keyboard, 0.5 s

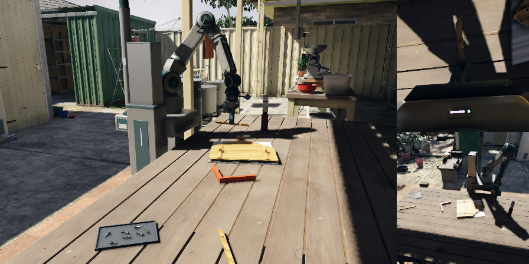R 179 378 1645, -1 100 1, -38 1 -92, 9. Base. Camera 451, 0 25 97, 100 1 0

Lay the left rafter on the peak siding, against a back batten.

> d40 r6 s105 e12 x9
